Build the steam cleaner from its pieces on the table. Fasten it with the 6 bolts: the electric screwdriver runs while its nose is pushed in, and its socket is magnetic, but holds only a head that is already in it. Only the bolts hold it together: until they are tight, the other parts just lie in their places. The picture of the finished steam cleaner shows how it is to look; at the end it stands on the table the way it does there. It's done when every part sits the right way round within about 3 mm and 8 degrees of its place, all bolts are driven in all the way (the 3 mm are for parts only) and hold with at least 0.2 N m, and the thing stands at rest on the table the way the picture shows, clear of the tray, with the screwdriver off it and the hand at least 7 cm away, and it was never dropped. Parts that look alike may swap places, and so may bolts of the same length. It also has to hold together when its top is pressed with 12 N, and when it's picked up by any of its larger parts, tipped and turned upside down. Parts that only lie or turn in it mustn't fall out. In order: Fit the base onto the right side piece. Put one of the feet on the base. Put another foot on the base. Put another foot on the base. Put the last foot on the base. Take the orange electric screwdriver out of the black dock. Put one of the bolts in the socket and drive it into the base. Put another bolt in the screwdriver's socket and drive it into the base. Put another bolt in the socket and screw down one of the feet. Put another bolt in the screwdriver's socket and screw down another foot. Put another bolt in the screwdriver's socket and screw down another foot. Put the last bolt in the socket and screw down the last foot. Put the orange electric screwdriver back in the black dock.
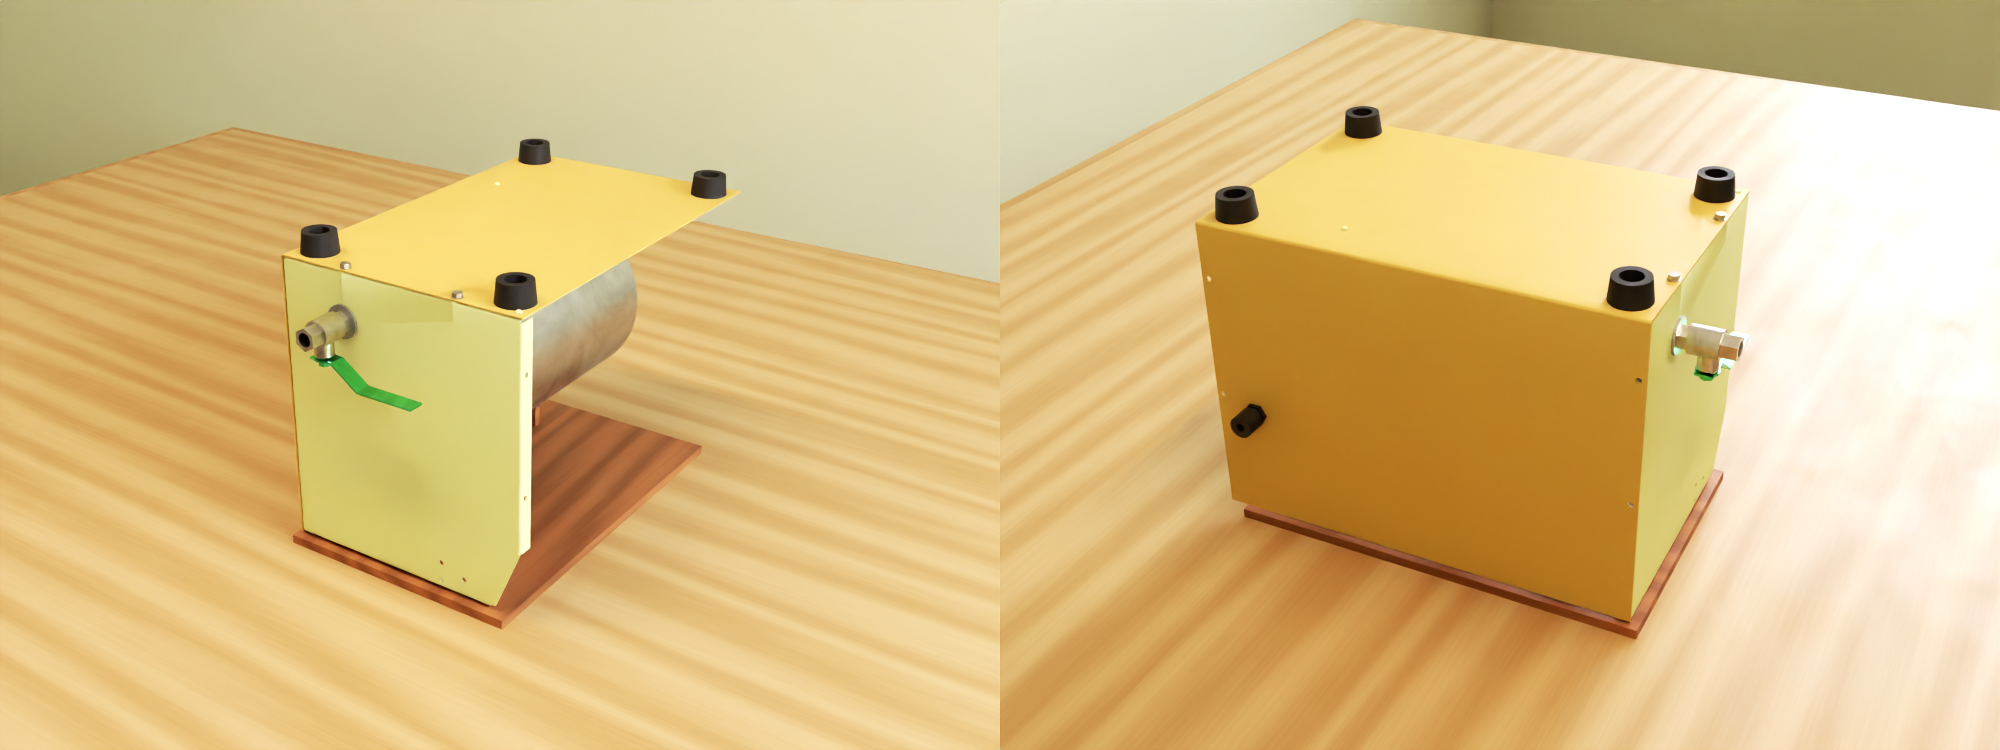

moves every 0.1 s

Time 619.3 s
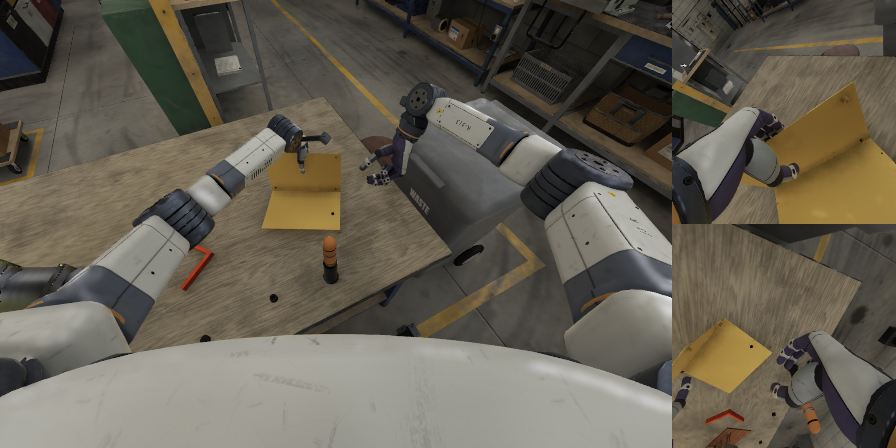C558 R522630373414548482551584483030t515524624i524569625m506569625r490540566l479539560e591577314 L472653405500600498498498400044t515483624i521424625m504424625r488423622l472421609e427598310 E500558

L499510499
L500505499
hold
Lt500497500i500502500m500502500r500502500l501503500
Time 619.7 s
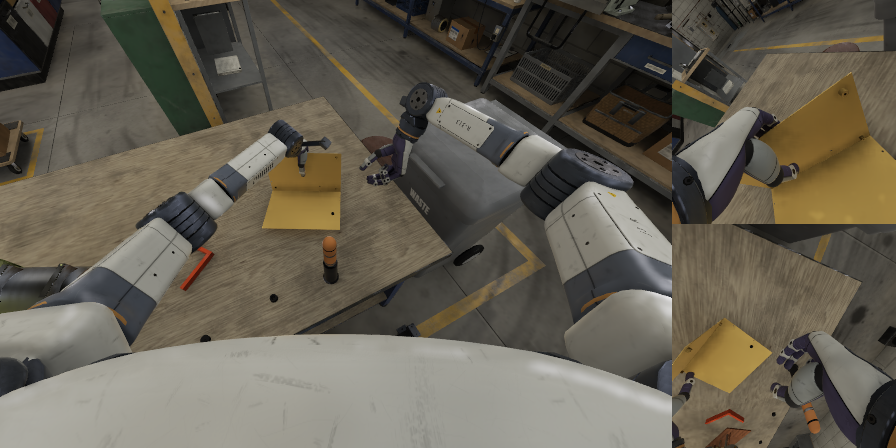C558 R522630373414548482551584483030t515524624i524569625m506569625r490540566l479539560e591577314 L471656405500600498498498400044t515483624i521424625m504424625r488423622l472421609e428599310 E500558

Lt500494500i500505500m500505500r500505500l501505500
L500500500r500505500l500505500
Lt500496500i500505500m500505500r500505500l500505500
Lt500496500i500505500m500505500r500505500l500505500
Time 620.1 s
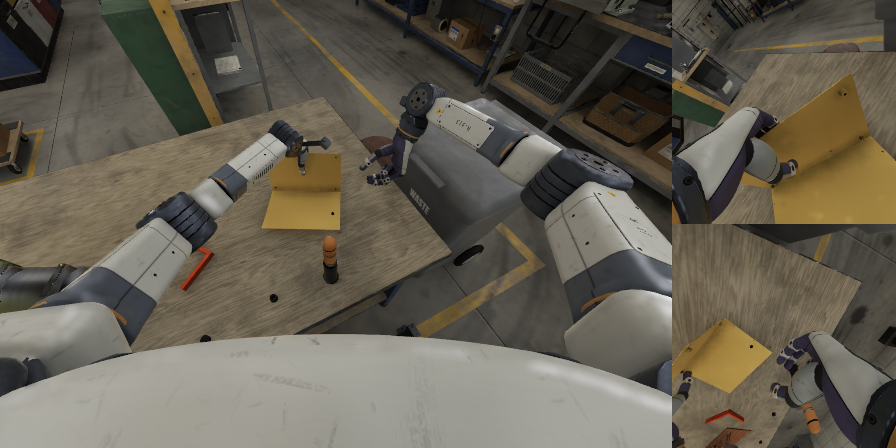C558 R522630373414548482551584483030t515524624i524569625m506569625r490540566l479539560e591577314 L471656405500600498498498400032t515477624i521430625m504429625r488429622l473428609e428599310 E500558

Li500505500m500505500r500505500l500505500
Lt500496500i500505500m500505500r500505500l500505500
Lt500496500i500505500m500505500r500505500l500505500
Lt500496500i500505500m500505500r500505500l500505500
